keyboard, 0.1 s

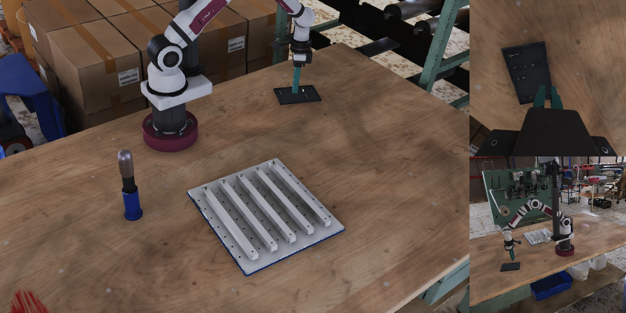R 231 913 1422, -1 100 -9, -6 -9 -99, 10. Camera 968, 2 65 76, 100 -3 0

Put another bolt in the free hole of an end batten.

> a2 r1 w3 k2 e4
